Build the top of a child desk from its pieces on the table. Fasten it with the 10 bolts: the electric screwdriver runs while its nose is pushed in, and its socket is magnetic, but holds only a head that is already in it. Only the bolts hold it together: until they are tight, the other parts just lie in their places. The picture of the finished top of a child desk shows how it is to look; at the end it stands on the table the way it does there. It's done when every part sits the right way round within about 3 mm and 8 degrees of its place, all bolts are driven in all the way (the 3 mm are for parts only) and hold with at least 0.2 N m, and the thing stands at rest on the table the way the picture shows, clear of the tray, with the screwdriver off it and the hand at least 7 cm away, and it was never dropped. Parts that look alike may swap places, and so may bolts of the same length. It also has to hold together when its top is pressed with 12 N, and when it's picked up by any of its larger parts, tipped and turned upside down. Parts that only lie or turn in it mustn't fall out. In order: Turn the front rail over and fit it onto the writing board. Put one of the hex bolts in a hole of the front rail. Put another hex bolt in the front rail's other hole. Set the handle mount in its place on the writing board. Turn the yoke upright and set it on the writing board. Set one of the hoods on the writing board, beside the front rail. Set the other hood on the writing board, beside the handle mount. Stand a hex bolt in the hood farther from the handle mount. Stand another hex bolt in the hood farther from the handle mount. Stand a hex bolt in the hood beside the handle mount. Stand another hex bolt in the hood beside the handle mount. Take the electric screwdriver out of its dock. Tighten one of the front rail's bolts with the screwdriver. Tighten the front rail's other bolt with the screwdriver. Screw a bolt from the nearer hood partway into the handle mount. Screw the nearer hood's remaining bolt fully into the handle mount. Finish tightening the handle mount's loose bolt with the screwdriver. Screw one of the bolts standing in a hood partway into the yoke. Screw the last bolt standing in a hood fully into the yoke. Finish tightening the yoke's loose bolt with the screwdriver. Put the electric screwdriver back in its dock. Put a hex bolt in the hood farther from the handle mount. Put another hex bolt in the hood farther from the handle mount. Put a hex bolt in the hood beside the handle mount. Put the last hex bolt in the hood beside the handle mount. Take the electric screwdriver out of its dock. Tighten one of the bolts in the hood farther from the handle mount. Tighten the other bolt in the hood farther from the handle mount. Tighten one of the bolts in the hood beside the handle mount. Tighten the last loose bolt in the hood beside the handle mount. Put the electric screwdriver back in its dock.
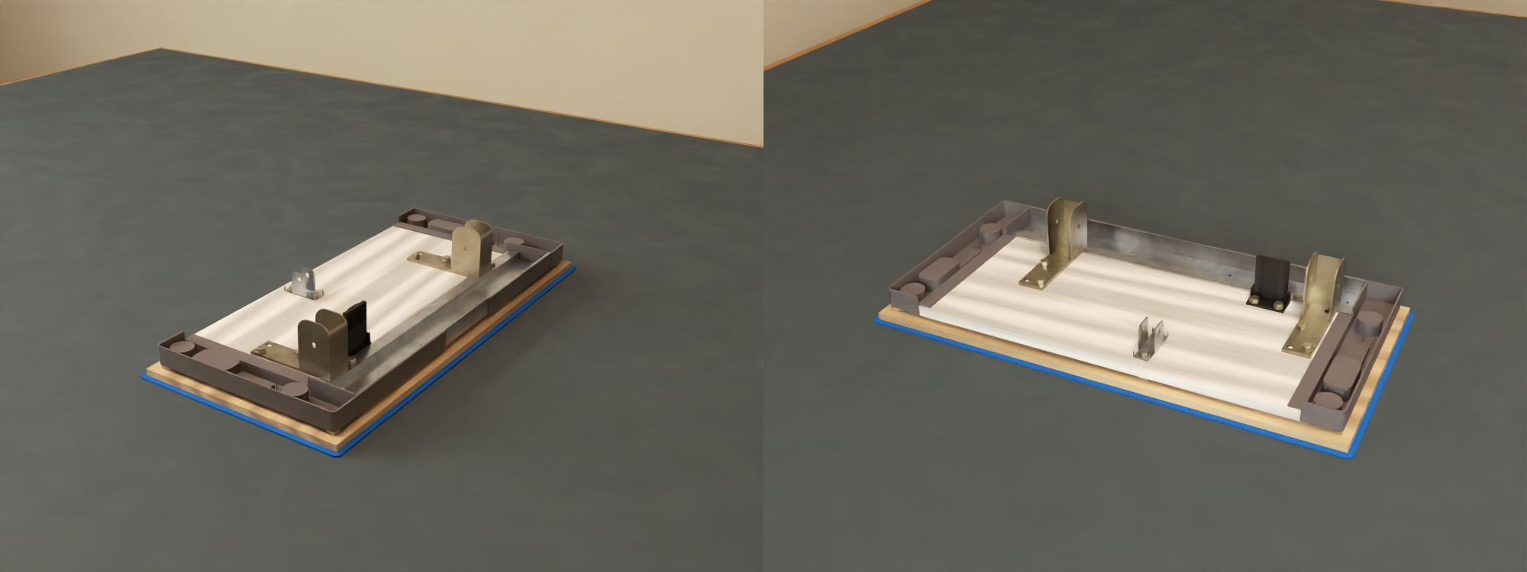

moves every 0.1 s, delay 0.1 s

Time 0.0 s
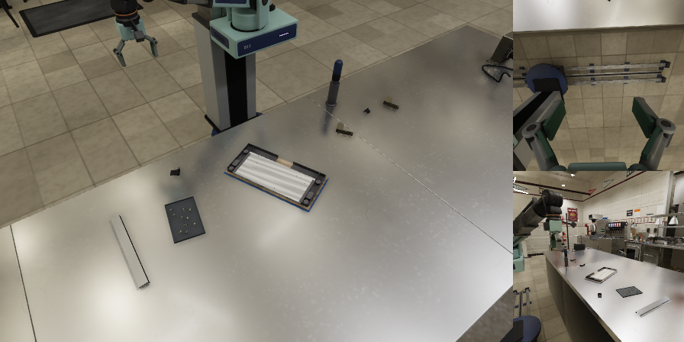C548 R407644501499600500417499445096e419595520

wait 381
R500501498500501500460
R499504495499504499460
R498508488498508497460
R497513480496514494472
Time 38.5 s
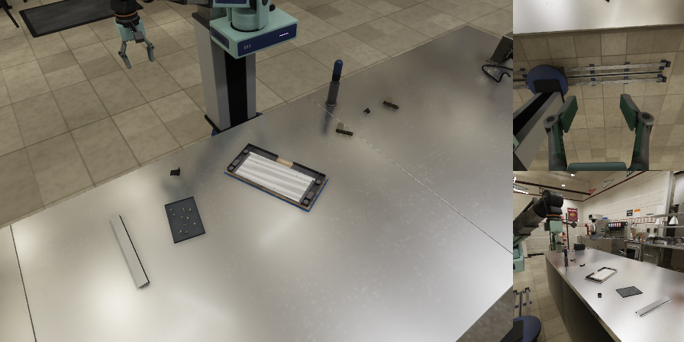C548 R406645499500600499414500448055e418596519

R496518471494521491500
R495525462493528488500
R494530454493534485500
R493534449494538482500
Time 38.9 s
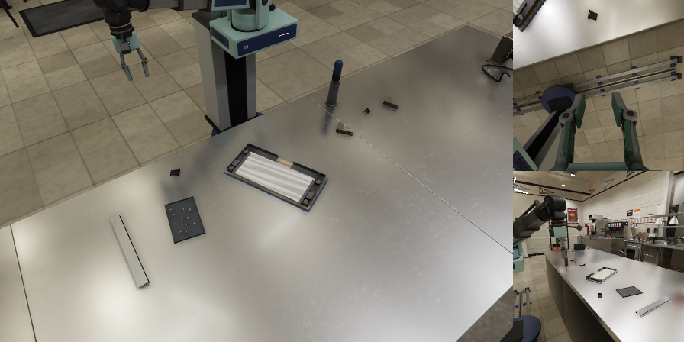C548 R405653487511599490404509475041e411603513

R493535446495540480500
R493535445497541478500
R493534445498541477500
R492534446500541475500
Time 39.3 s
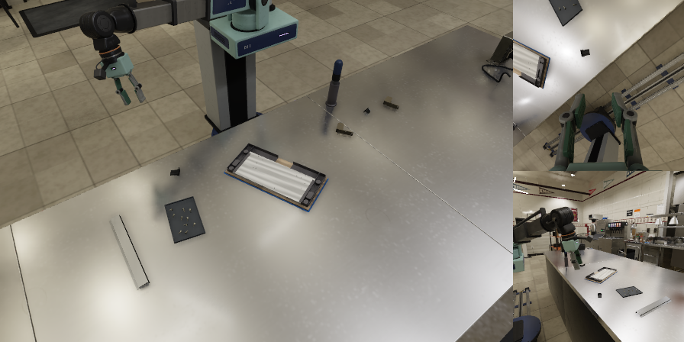C548 R402666467529592475410535525041e400616502

R492534447501541474500
R492534448503540473500
R493533448504539472500
R492533449505538471500
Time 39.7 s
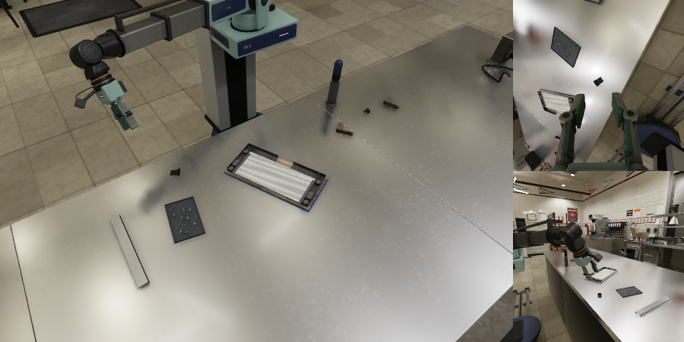C548 R400676451541584463440555558041e391630492

R492533450506537470500
R493532451507536469500
R493531452508534468500
R493530452509533467500
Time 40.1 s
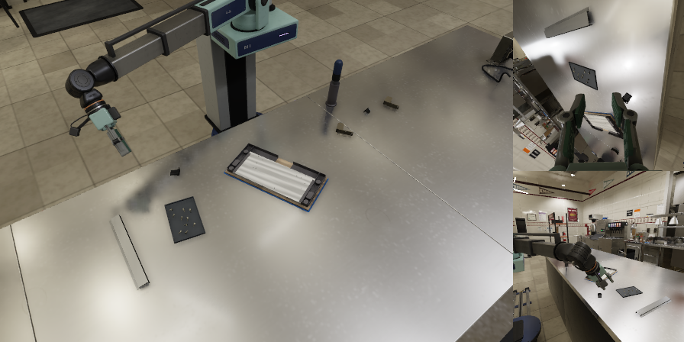C548 R398687434550571450491562578041e383647483

R493530452510532467500
R493530453511531466500
R494529454512529466500
R493529455512528465500
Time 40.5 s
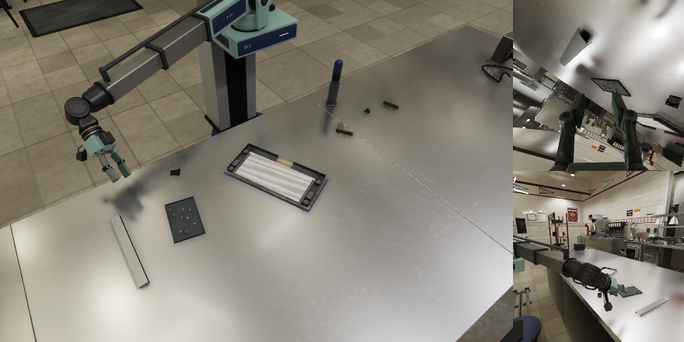C548 R395698416555555438547541578041e378663473

R493528455512526465500
R493528457512525465500
R493526460511522467500
R494522466510519472500
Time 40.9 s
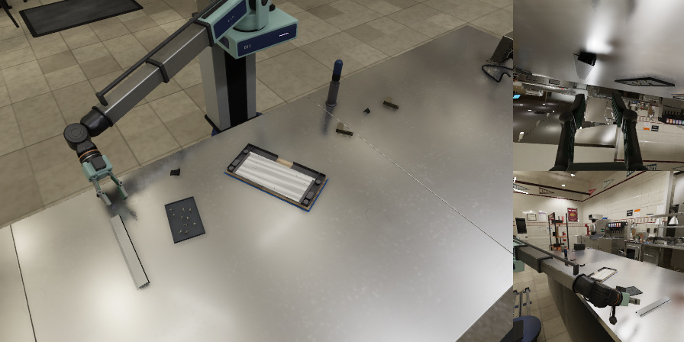C548 R393706403556543429575510565041e375678464

R495518473508515477500
R497513480505511483500
R498509487503507489500
R499505493502503494500
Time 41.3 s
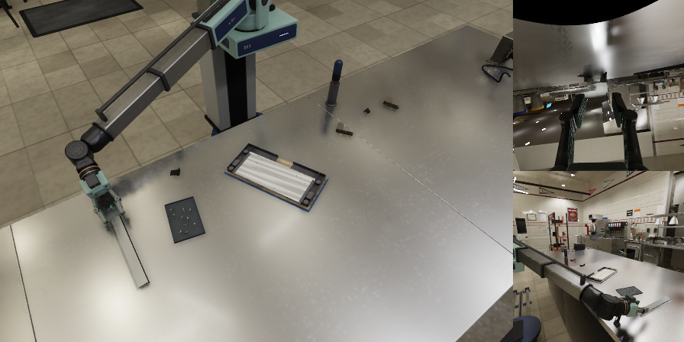C548 R391712395554536424583487553041e374686459

hold
hold
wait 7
R500500500500500500495
R501500499
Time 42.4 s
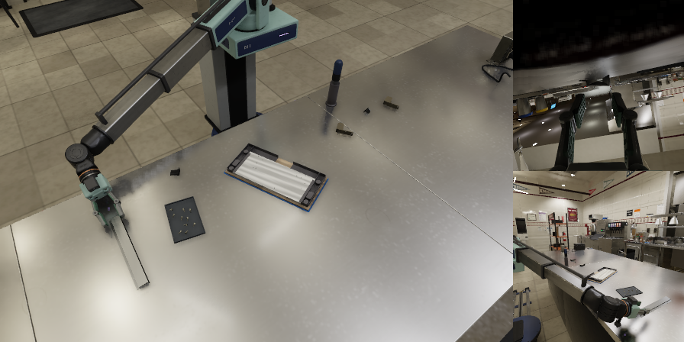C548 R391712395554536424584485553041e374687458

R503501496
R506502492
R509503488
R511504485
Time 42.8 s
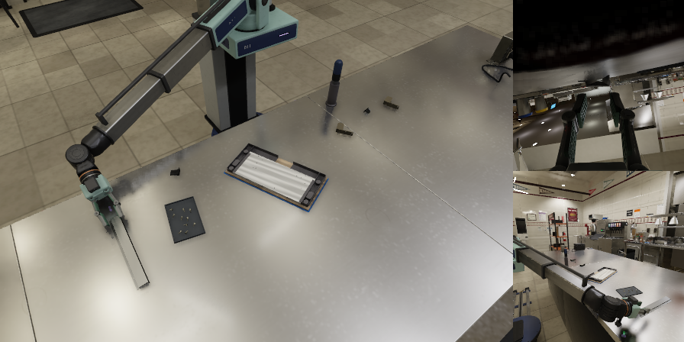C548 R393713393554536424584485553036e375687456

R512505484499500500500
R511505485
R508504489
R505502493
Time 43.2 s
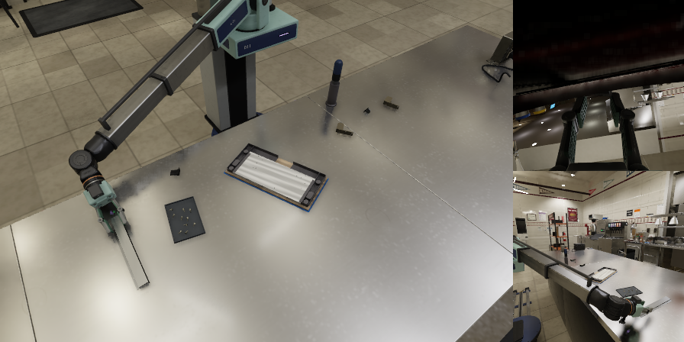C548 R397714388555535424584485553036e378689452

hold
R501500498
hold
hold
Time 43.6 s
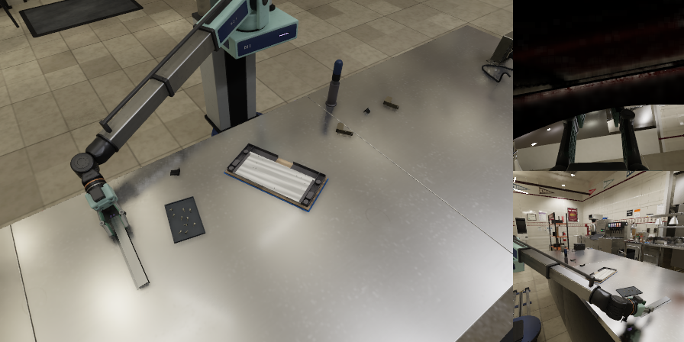C548 R397715387554535424584485553036e379689451

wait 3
R500502500
R500504501
R500505500
R500504500
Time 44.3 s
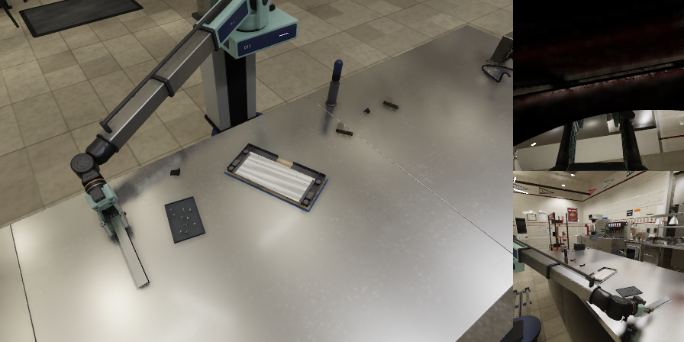C548 R397715387554535424584485553036e379690451

R500503500
R500503500
hold
R500502500
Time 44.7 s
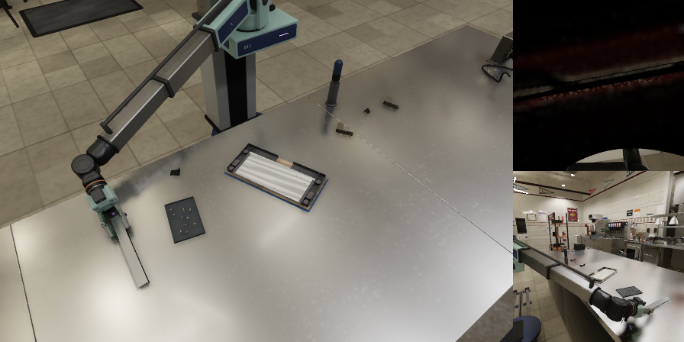C548 R397716387554535424584485553036e379691451

R500502500
hold
R500502500
R500502501
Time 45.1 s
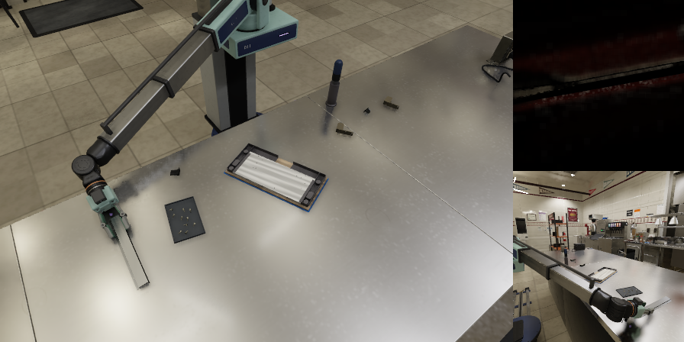C548 R397717387554535424584485553036e379692451

hold
R500500500
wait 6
R500500500500500500489
hold
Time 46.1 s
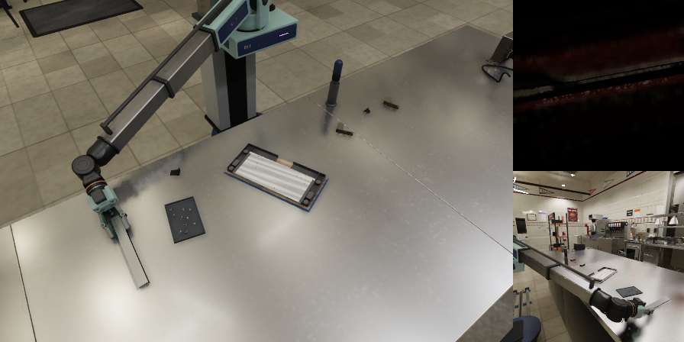C548 R397717387554535424584485553036e379692451

hold
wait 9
R501499500
R501496500
R501491500
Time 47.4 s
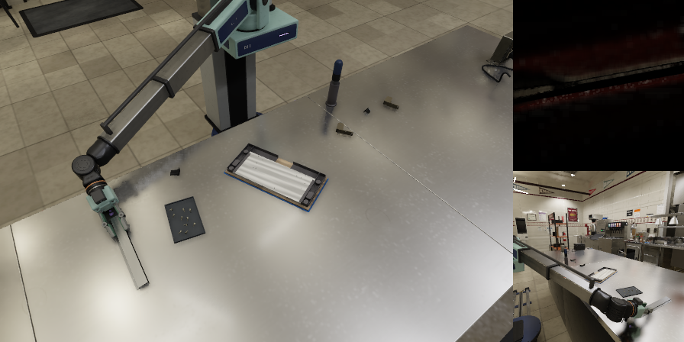C548 R397716387554535424584485553027e379691451

R501484499
R501479498
R501475497
R502473497
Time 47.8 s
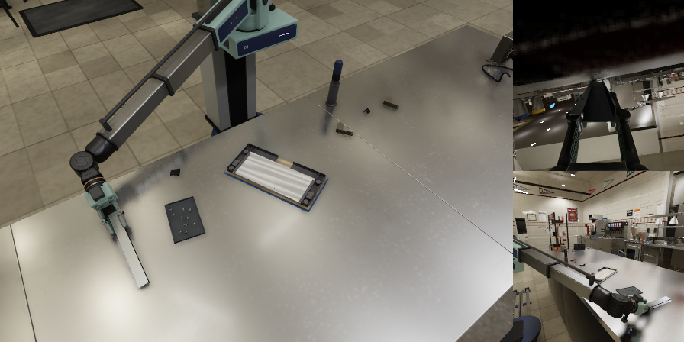C548 R398710386554535424584485553027e379686450

R503474496
R503474495
R504475493
R503478494
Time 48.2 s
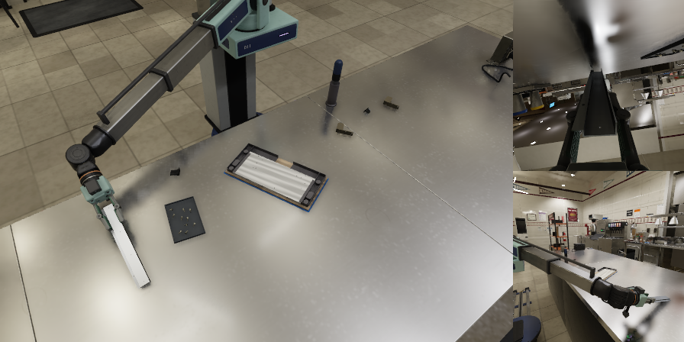C548 R399702385554535424584485553027e380678449

R503484495
R502489497
R501494498
hold
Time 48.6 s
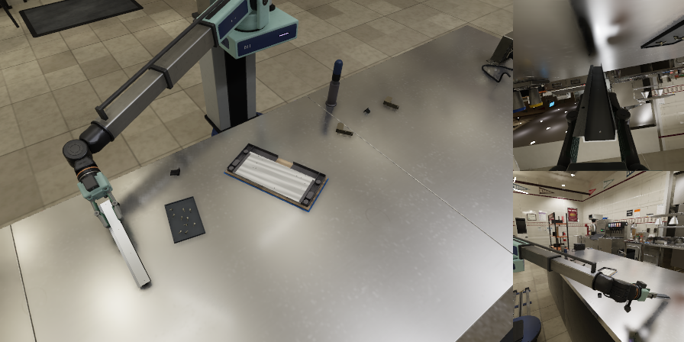C548 R400697383554535424584485553027e381674448

hold
R500500500500500500490
R500500500500500500490
R500500500500500500490
hold
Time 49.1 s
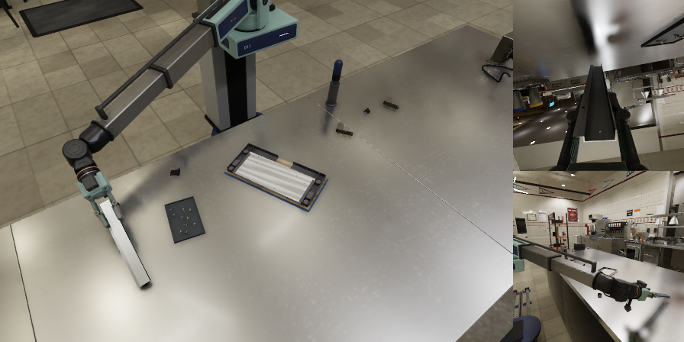C548 R400697383554535424584485553027e381673448

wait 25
R499500502499500501500
R499500504497498503500
R498500509493496508500
R497500514488493513500
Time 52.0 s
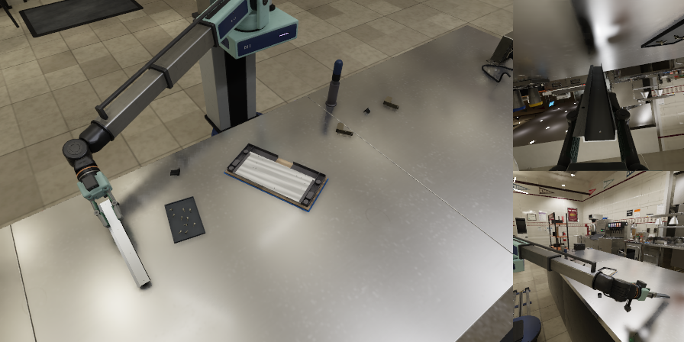C548 R399697384554535424583488554026e381674449

R495499520482491519500
R493498526477488525500
R493498530473486530500
R492497533470486533500
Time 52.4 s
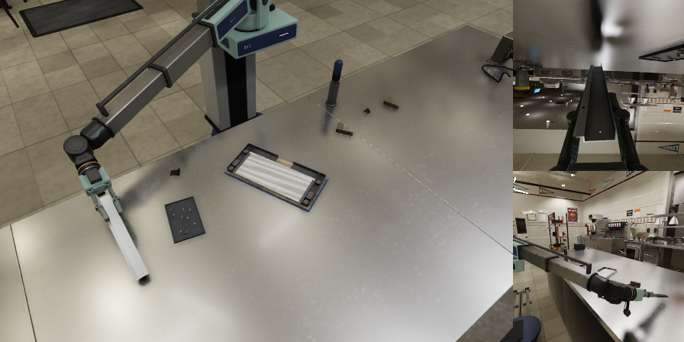C548 R398697391555532423576519562026e379675457

R492497535469486535500
R491497536468486536500
R492498536468486536500
R492499537467487536500
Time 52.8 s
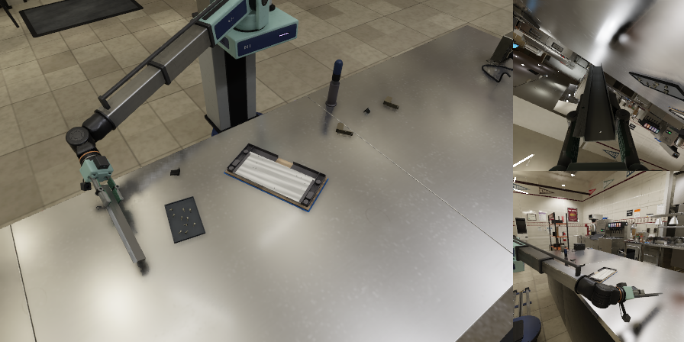C548 R395695404557526422543572555026e376677469

R491499537466489537500
R492499537466490537500
R491498536466491538500
R491498536466491538500
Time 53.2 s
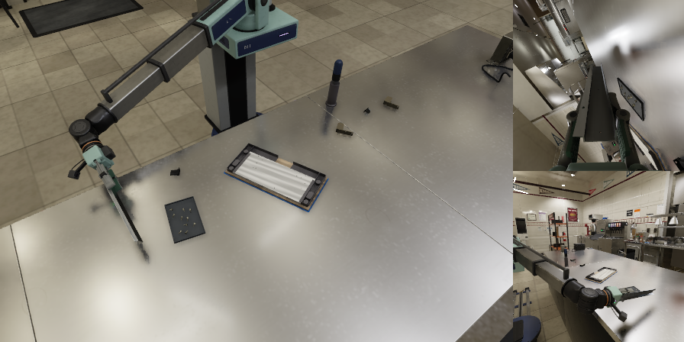C548 R392695415557520420506596528026e374680482

R491499536466492538500
R491500536466493538500
R491503537466494539500
R491505537466495539500
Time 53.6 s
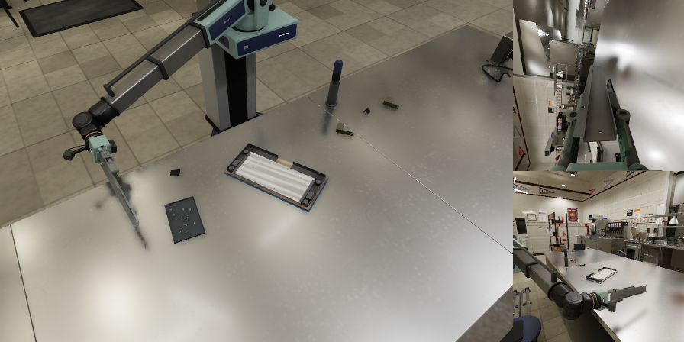C548 R389695427557513419462592488026e372683494

R490510538466497539500
R490517538466498539500
R490525538467499538500
R491531536470499537500
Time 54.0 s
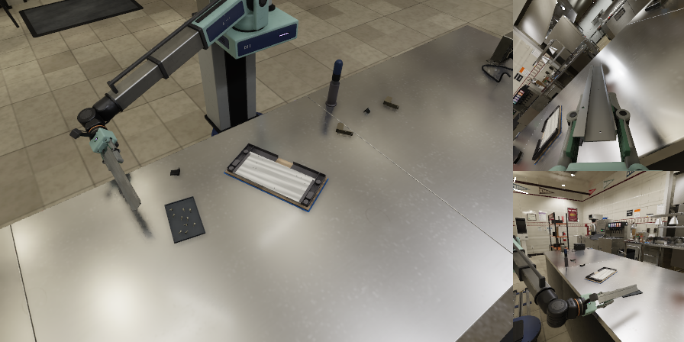C548 R386699441556507417429555456026e370691506

R493534531474500532500
R495535525479501527500
R497534517484501519500
R499530510490501513500
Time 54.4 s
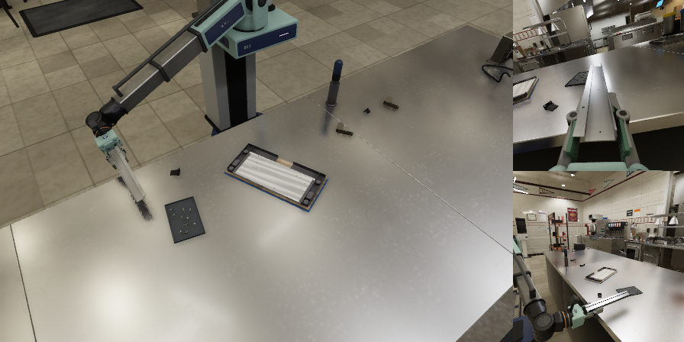C548 R384711451554502416417511446026e369703515

R500525504494500507500
R501520500
R501516498
R502511498
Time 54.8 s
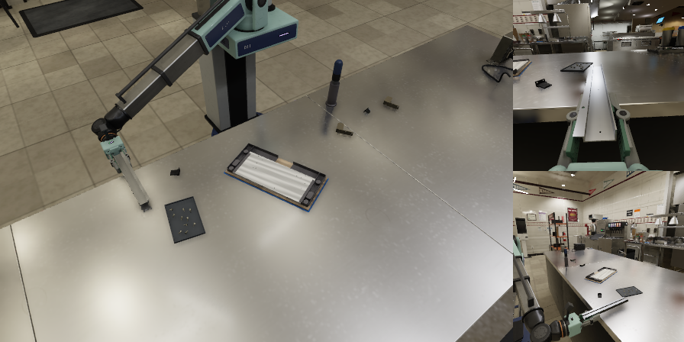C548 R384719452554500416416500446026e369710516

R501507498
R501503499
hold
hold
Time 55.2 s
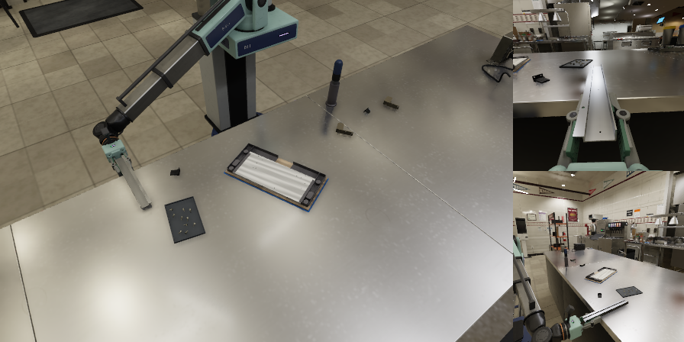C548 R384721452554501416416500446026e369712515

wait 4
R500502500
R500503500
R500505500
R500505500
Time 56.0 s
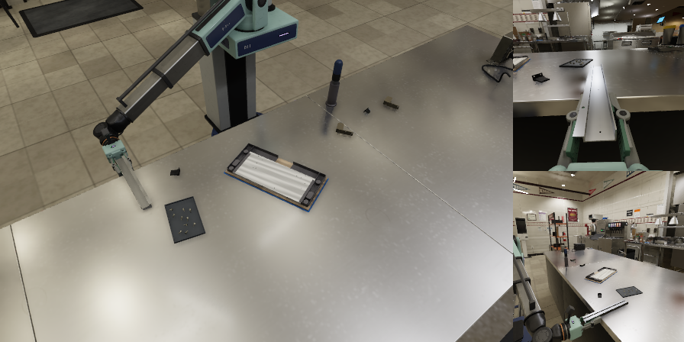C548 R384722452554501416416500446026e369713515

R500505500
R500504500
R500504501
R500504501
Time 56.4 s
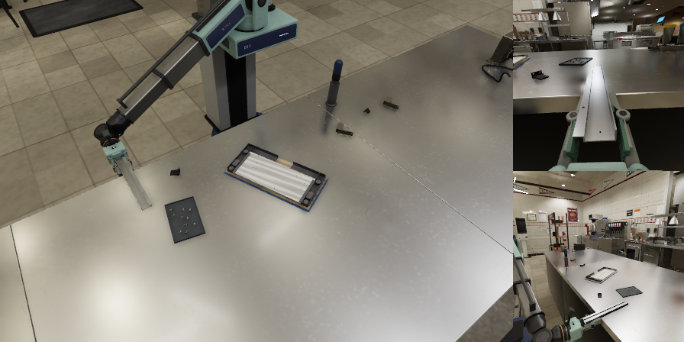C548 R384724452554500416416500446026e369714515

R500500500
hold
hold
hold
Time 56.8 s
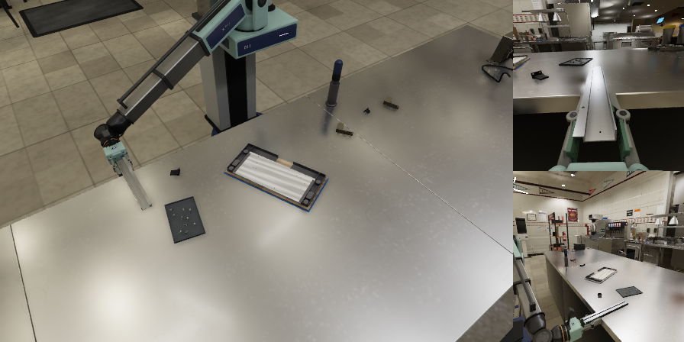C548 R384724452554500416416500446026e369714515

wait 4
R500500501500500500536
hold
hold
hold
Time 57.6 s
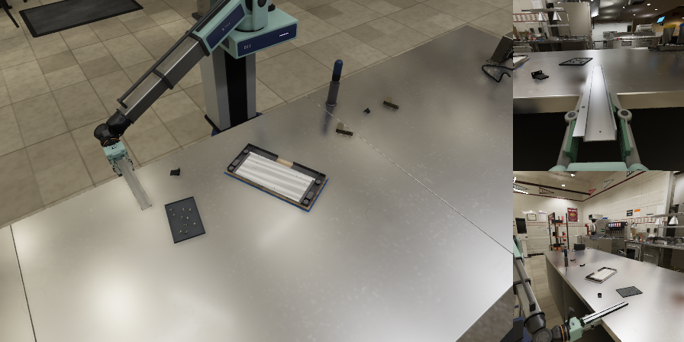C548 R384724452554501416416500446057e369714516

hold
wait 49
R499499500
R499496501
R498490502
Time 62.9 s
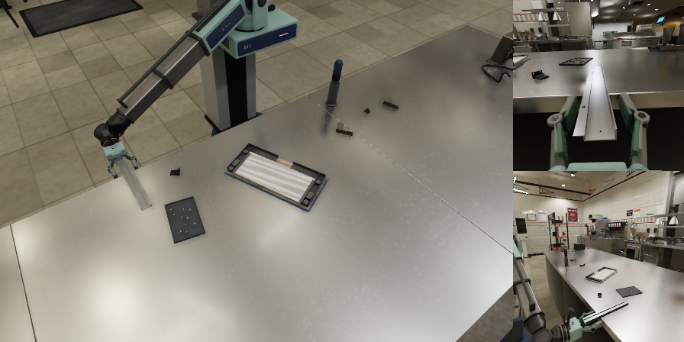C548 R384723452554501416416500446063e369714516

R497484503501500501500
R497478503503499502500
R498475502506498503500
R500474499511495506500
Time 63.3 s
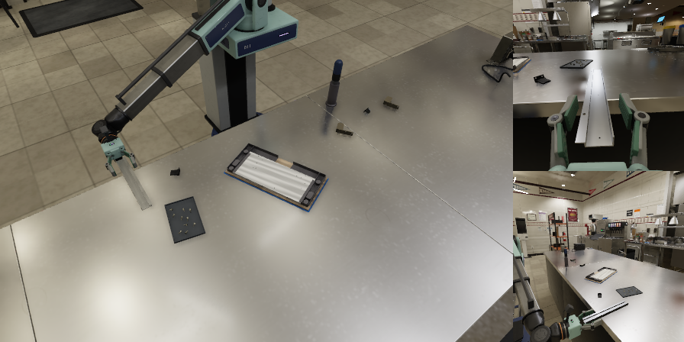C548 R383717453555504417416500445063e368706516

R503477496517493509500
R506482490524491513500
R508490486531490517500
R509495483536490521460
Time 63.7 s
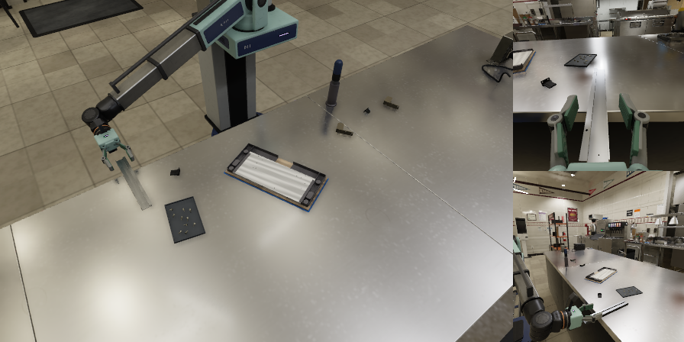C548 R384711451560526424421503439063e367687509

R509499482539491524460
R509499481540494526460
R509500480540497529460
R508499480538500531482
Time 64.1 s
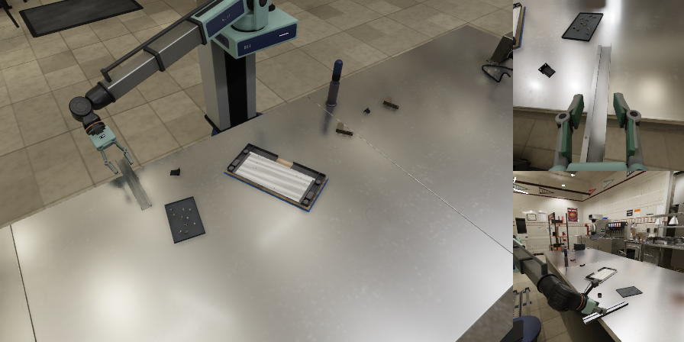C548 R388710444549575456425511435024e374665488

R508499480535503533500
R507498482531504532500
R506497484525505529500
R504498487519504523500
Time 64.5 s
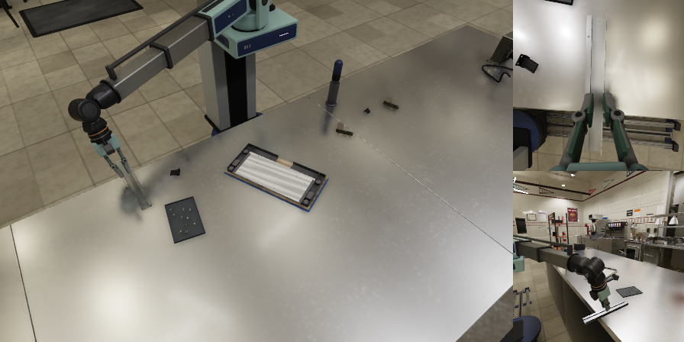C548 R390709438516598488419506442015e393653466

R503499491514504517500
R502500495509502511500
hold
hold
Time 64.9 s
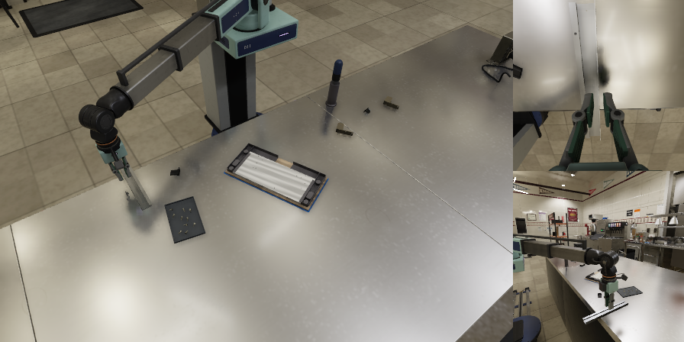C548 R391709435501600500417500445015e402651457

R500500500500500501500
hold
hold
hold
